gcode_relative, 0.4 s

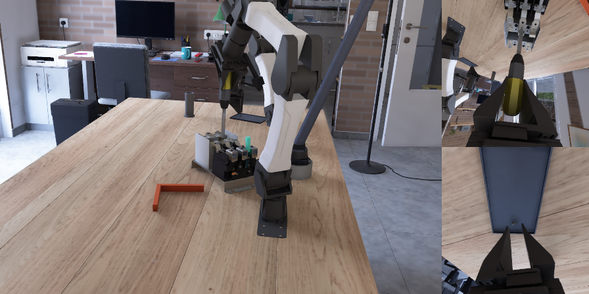R 235 -619 791, 0 0 -100, 13 99 0, 25. L 216 70 1041, 35 -51 -79, 83 56 1, 30. Camera 65 1336 1302, 12 -94 -33, -99 -14 3

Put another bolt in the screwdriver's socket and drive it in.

T2 G91 G1 X2.1 Y-3.2 Z-5.9 A1.1 B0.7 C0.0 S20.1
